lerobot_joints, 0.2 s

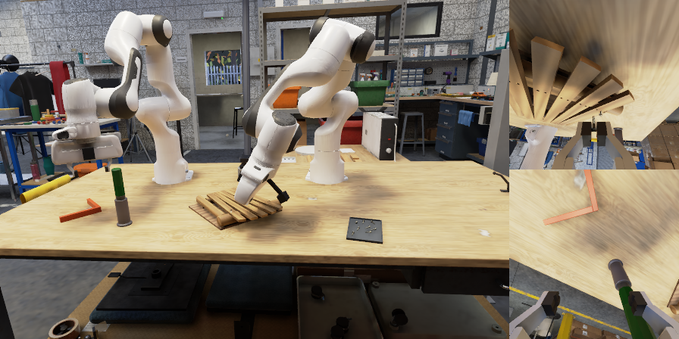R joints 46 2 -56 143 3 36 -46, 521 -441 179, 1 0 -100, -56 83 0, 80. L joints -16 35 42 124 8 31 -92, 542 71 90, -20 -40 -90, 95 -29 -8, 6. Camera 1460 197 436, -96 -11 -26, -10 99 -4
{"right_j1.pos": 46.3, "right_j2.pos": 1.8, "right_j3.pos": -56.0, "right_j4.pos": 143.1, "right_j5.pos": 2.7, "right_j6.pos": 35.9, "right_j7.pos": -46.1, "right_grip.pos": 99, "left_j1.pos": -16.0, "left_j2.pos": 34.7, "left_j3.pos": 41.7, "left_j4.pos": 124.0, "left_j5.pos": 8.0, "left_j6.pos": 31.4, "left_j7.pos": -92.1, "left_grip.pos": 8}

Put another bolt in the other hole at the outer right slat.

{"right_j1.pos": 46.2, "right_j2.pos": 1.8, "right_j3.pos": -56.0, "right_j4.pos": 143.1, "right_j5.pos": 3.1, "right_j6.pos": 36.0, "right_j7.pos": -46.5, "right_grip.pos": 99, "left_j1.pos": -19.3, "left_j2.pos": 38.7, "left_j3.pos": 47.0, "left_j4.pos": 124.2, "left_j5.pos": 10.9, "left_j6.pos": 27.7, "left_j7.pos": -97.7, "left_grip.pos": 0}
